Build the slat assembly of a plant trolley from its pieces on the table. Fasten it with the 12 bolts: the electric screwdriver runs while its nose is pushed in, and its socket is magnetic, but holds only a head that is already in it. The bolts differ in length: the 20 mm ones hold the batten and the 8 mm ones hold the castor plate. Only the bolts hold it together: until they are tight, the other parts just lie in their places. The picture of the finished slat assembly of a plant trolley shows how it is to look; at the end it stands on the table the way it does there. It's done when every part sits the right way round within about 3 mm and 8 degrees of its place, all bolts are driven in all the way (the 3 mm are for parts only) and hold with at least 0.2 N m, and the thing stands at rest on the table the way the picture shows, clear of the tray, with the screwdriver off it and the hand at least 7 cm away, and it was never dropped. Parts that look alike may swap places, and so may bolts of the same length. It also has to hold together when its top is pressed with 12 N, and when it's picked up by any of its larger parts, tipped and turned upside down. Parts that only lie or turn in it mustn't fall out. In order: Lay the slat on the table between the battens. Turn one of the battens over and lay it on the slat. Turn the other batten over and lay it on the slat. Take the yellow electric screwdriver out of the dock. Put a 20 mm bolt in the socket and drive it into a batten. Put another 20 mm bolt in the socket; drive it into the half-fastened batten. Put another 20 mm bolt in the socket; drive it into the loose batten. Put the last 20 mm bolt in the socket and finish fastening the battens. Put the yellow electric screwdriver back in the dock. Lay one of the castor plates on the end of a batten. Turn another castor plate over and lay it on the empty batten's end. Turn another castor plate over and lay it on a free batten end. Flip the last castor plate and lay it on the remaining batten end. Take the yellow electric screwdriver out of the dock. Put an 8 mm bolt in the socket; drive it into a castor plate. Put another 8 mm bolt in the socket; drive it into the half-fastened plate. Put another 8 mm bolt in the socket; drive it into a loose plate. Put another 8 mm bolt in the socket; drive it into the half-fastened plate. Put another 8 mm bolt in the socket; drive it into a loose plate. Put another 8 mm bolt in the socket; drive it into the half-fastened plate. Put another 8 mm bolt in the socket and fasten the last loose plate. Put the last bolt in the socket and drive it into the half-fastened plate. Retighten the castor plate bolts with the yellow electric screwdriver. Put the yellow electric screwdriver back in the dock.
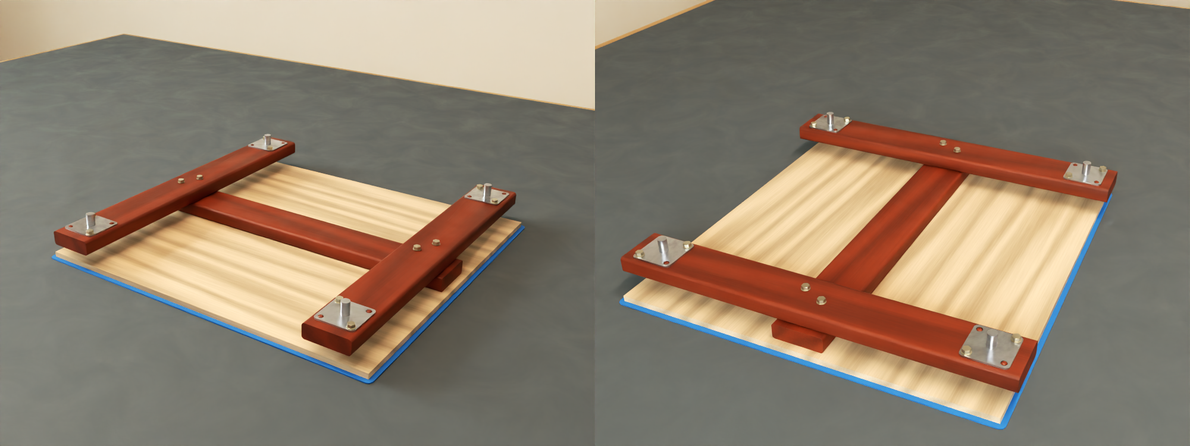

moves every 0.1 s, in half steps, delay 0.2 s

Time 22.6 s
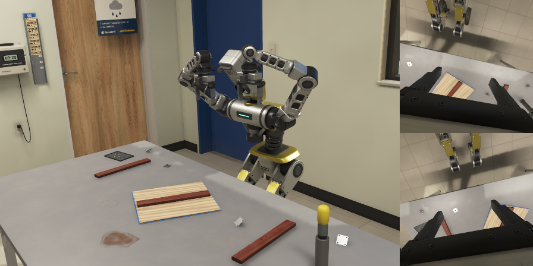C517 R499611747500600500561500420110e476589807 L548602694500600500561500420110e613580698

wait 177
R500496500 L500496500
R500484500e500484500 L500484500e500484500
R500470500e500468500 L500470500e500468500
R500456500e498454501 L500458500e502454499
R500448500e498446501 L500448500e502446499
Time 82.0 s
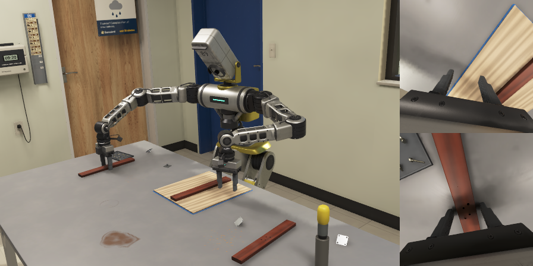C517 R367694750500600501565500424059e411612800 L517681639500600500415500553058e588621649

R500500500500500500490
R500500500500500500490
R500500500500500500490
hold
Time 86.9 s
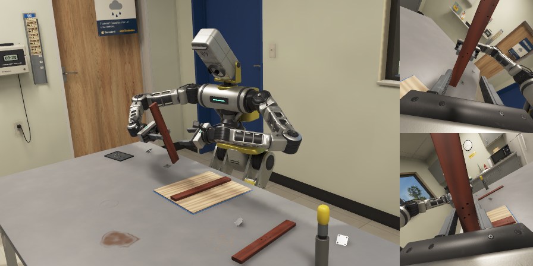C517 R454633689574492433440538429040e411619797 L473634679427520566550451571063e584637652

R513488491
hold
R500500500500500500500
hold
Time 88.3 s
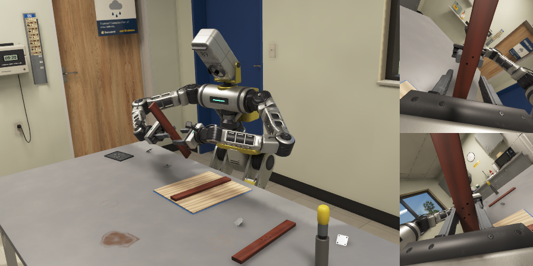C517 R460629685572480434449549429040e412625791 L465636687427520566551451571060e576639652

L490502507
L497500502500500500495
hold
L500500500500500500460
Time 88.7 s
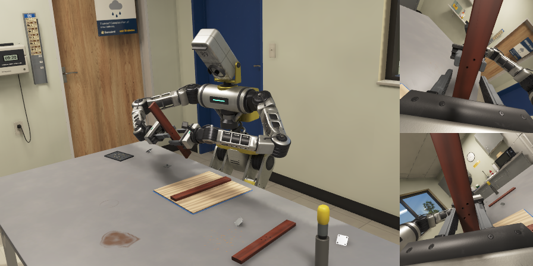C517 R460629685572480434449549429040e412625791 L461637689427520566551451571063e572640652

L500500500500500500460
L500500500500500500490
L500500500500500500490e500492497
L500500500500500500490
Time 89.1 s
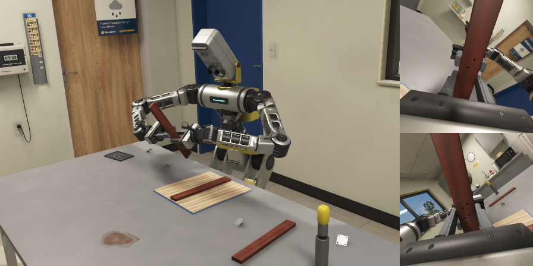C517 R460629685572480434449549429040e412625791 L461637689427520566551451571040e572640652

hold
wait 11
R500500500500500500520
hold
hold
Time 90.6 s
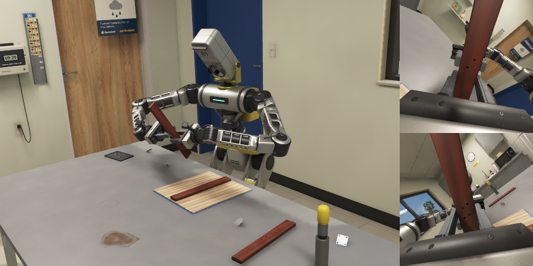C517 R460629685572480434449549429040e412624791 L461637689427520566551451571040e572639651

hold
R497500502
R490502510
R476506522
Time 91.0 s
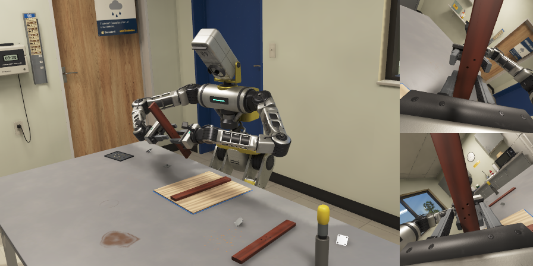C517 R460629685572480434449549429060e412624791 L461637689427520566550451571040e572639651

R463510534
R458512538
R465510530
R478506521 L502502499500500497500
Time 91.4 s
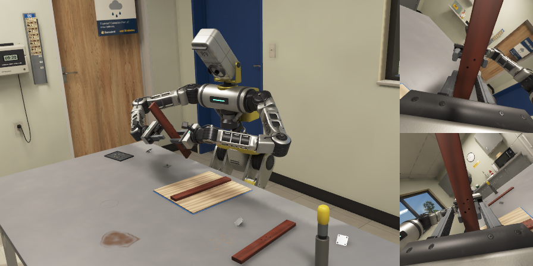C517 R454631691572480434449549429060e412624796 L461637689427520566551451571040e572639651

L501508494505498486500
L501516487509494471500
L501526482515486452500
L504534478518480440500
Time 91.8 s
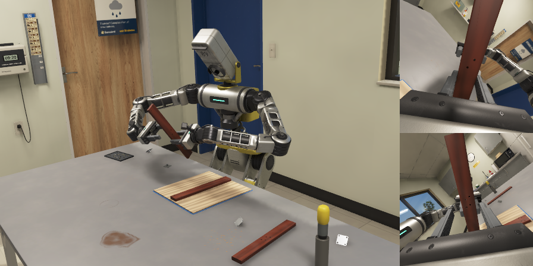C517 R450632694572480434449549429060e412624800 L462638689428523566546446570040e572638651

L504540475519476434500
L504540472518472433500
L504540472518466433500
L504540472516462434500
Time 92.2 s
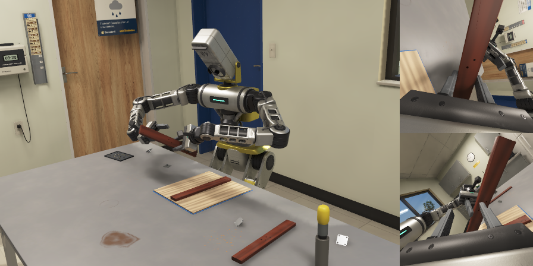C517 R450632694572480434449549429060e412624800 L462646684434546560507424565040e571629648

L504540472514458438500
L503540470511456440500
L506540471509452441500
L506538471506448444500
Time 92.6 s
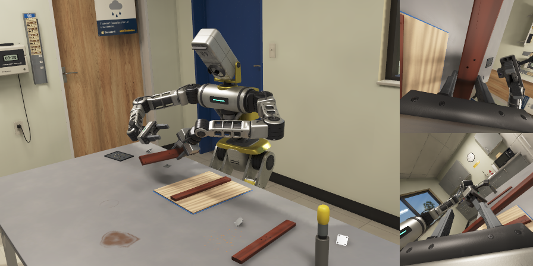C517 R450632694572480434449549429060e412624800 L463655678446568549454427550040e566620646

L504536472503446446500
R498500501 L504536472501444447500
L504536472499440451500
L506534471494438455500
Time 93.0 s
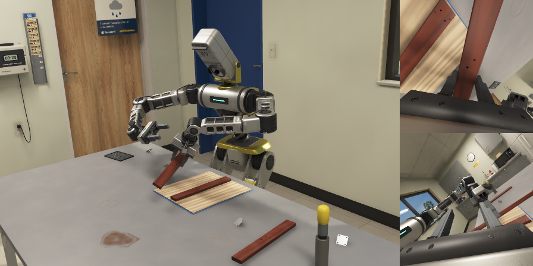C517 R450632694572480434449549429060e412624800 L464663672462586535414453521040e558613646

L508534470491438457500
L508534470489436461500
L506536468484434465500
L506538471482438469500
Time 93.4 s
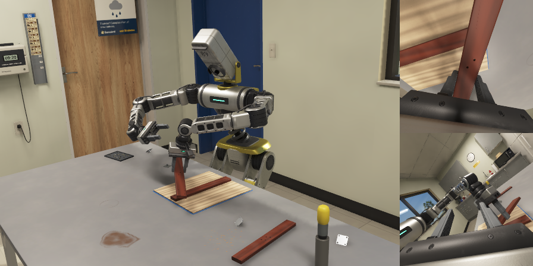C517 R450632694572480434449549429060e412624800 L465670666479596520403481485040e548608647

L505546479485450476500e454498519
Re499494498 L503550488488466484500
L503540493494482492500
L499524498
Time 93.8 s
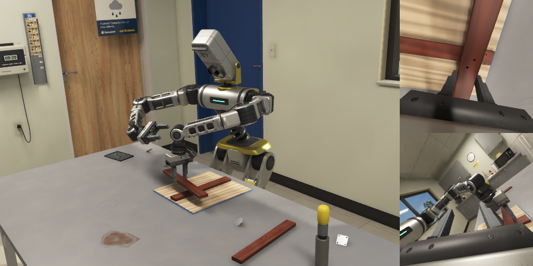C517 R450632694572480434449549429060e412624800 L467680660498600502418499443040e538606651

hold
L500502500
L500498500
hold
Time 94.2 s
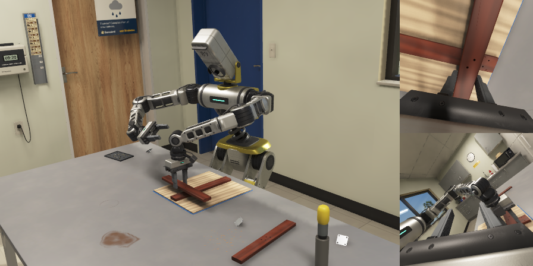C517 R450632694572480434449549429060e412623800 L467685659500600501421500439040e535607652

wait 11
L496500498
L489502491
L479504485
L471506481501498502500
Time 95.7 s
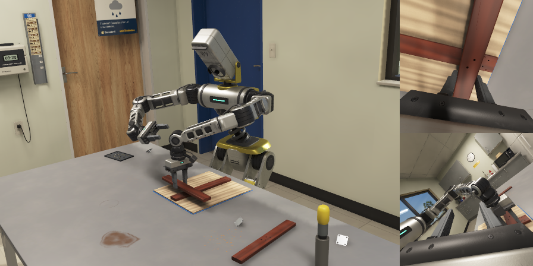C517 R450632694572480434449549429060e412623800 L467685659500600501420500439040e535607652

L471508481
L477510482
L483510487
L490510493
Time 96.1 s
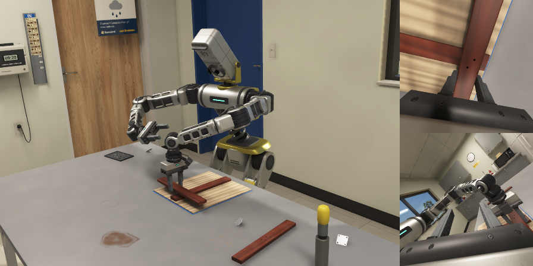C517 R450632694572480434449549429060e412623800 L461686656499600502421500439040e531610655

L496510498
L500510500
L502508499
L500506500
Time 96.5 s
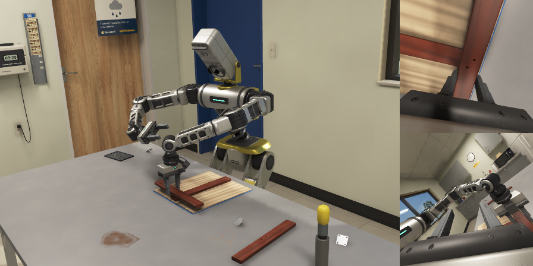C517 R450632694572480434449549429060e412623800 L459688654499600501421500439040e528612656

hold
hold
hold
hold
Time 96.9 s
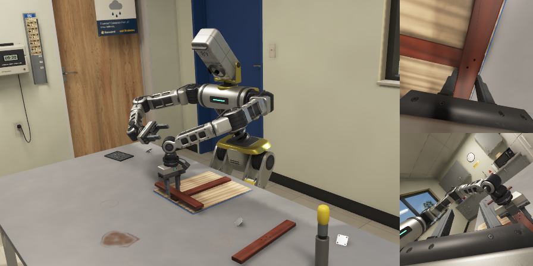C517 R450632694572480434449549429060e412623800 L459689654499600501421500439040e528612656

hold
hold
hold
L501502502503500500518
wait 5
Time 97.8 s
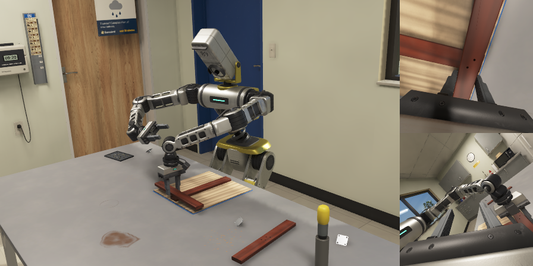C517 R450632694572480434449549429060e412623800 L459689654499600501421500439040e528613656

hold
L499492498
L499482498
L499466498
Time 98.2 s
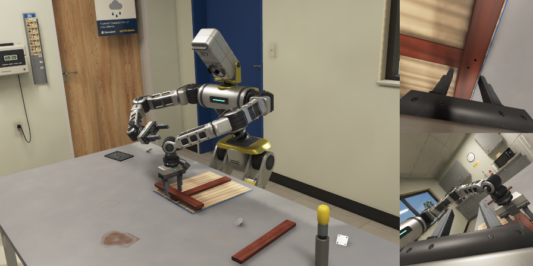C517 R450632694572480434449549429060e412623800 L459690654499600502421500439058e528613656

L500458500
L500462500
L500474500
L500486500
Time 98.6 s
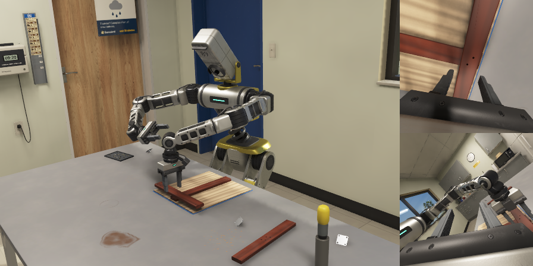C517 R450632694572480434449549429060e412623800 L459684654499600502421500439058e529610656

hold
hold
hold
hold
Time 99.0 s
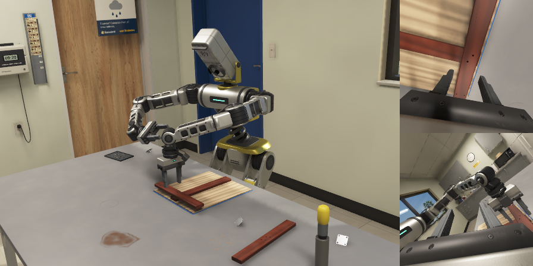C517 R450632694572480434449549429060e412623800 L459680654499600502421500439058e530608655

hold
hold
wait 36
R498500501 L498500501 B500500496
R496500505500502500500 L494500505500502500500 B499500489
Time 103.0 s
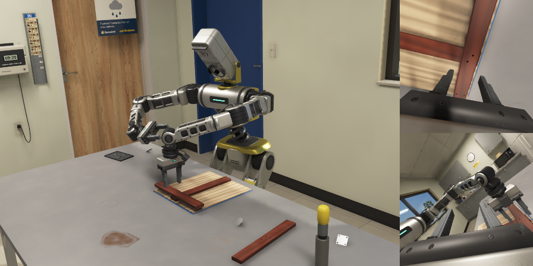C517 R450632694572480434449549429060e412623800 L459680654499600502421500439058e530608655

R489500513500504500500 L484500512500504500500 B498500482
R486500518500506500500 L477500516500506500500 B498500475
R484500519500506500500 L476500518500506500500 B497500468
R485500521500506500500 L477500519500506500500 B497500461
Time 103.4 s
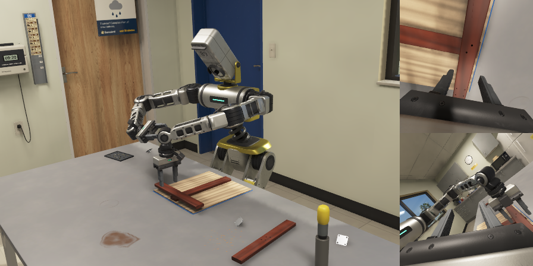C517 R446632700569480430445549432060e413623805 L453680659499600502418500443058e525608657

R486498522500506500500 L478500521498506501500 B496500455
R488500521500506500500 L478500521498506501500 B496500449
R490502520500506500500 L480500520500506500500 B495500443
R491500519500506500500 L483498520500506500500 B495501438
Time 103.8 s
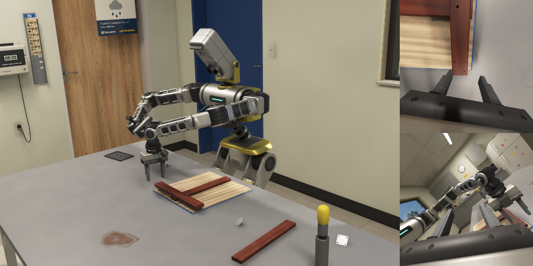C517 R437632716556480420435549442060e421622825 L437680675499600502409500458058e510609663

R491500519500506500500 L485500521500506500500 B494501433
R495500516 L489500518 B494500429
R496500518500504500500 L490500520500504500500 B493500425
R497500517 L491500519498504501500 B493500422
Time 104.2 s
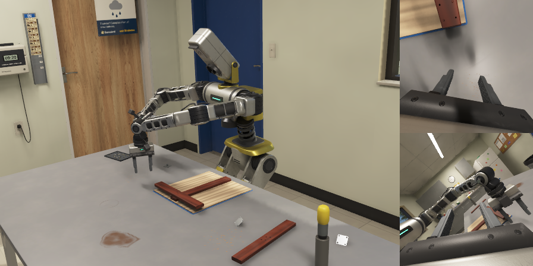C517 R430632741536480409423549459060e438622850 L421680701500600502402500480058e490610676

R499498513500504500500 L493500515498504501500 B493501419
R500498510 L495500511500504500500 B493501417
R500500510499502498500 L495500511 B493501415
R501500509 L498500511 B493500414
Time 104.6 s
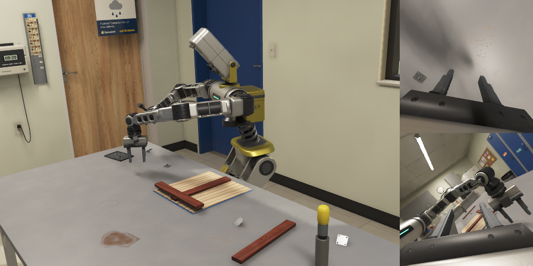C517 R429632768515480403416549477060e464621875 L411680731500600501400500503058e472610694

R502500506500502500500 L500500507 B493500414
R500500503 L500500503 B493501414
B493501415
R498500497 L500500497 B493501416
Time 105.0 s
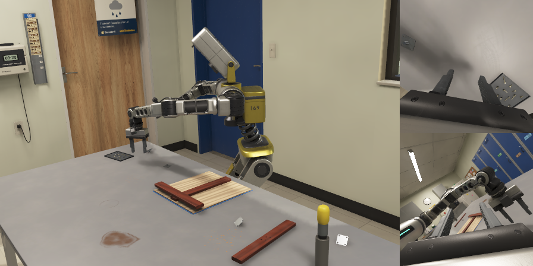C517 R437632802485480403413550503060e498621892 L408680772501600501405500532058e458611717

R499500496 L499500496 B493500419
R498500494500498500500 L498500494 B493500422
R497500492 L497500490500498500500 B493500425
R493500490500496500500 L498500487 B494501428
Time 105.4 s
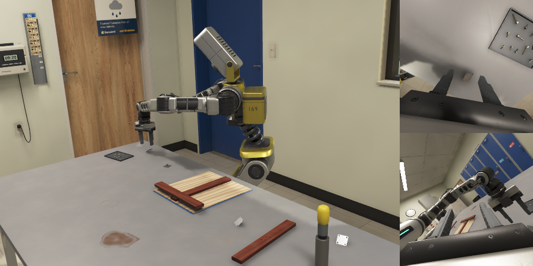C517 R449632823464480409416550522060e532621899 L414680800501600501414500552058e450611739

R492500489 L494498485501496502500 B495501433
R491500487500496500500 L493500483 B495500438
R491500487500496500500 L491500481500496500500 B495500443
R491500487500496500500 L491500481500496500500 B495500448
